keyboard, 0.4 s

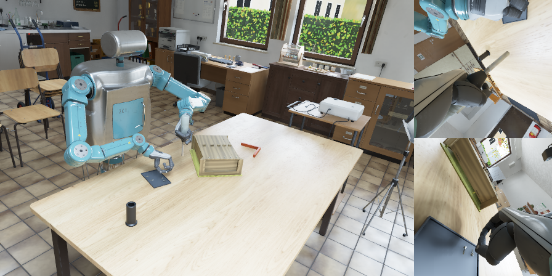R -123 803 1336, 31 92 -23, 93 -24 29, 0, tips 17 39 106, 19 51 108, 7 44 66. L -11 576 1262, 65 29 -70, 76 -30 58, 0, tips 37 -65 101, 20 -34 72, 5 -34 71. Base. Camera 841, 4 40 91, 100 -10 0

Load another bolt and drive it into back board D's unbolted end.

R> d32 r25 s13 k17 q14 l10 L> a1 f1 s1 e1
